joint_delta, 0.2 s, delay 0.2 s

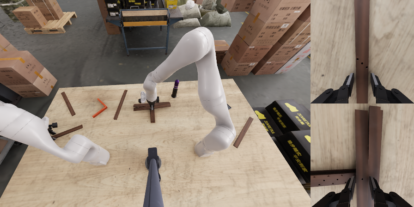R joints 39 40 -10 107 24 31 23, 409 -16 47, 14 -1 -99, 99 1 14, 33. L joints -64 38 2 115 -3 28 137, 223 697 29, -1 0 -100, -93 -37 1, 38. Camera -89 -5 814, 56 -4 -83, -7 -100 0

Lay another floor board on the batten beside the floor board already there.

L501505501501499494496480
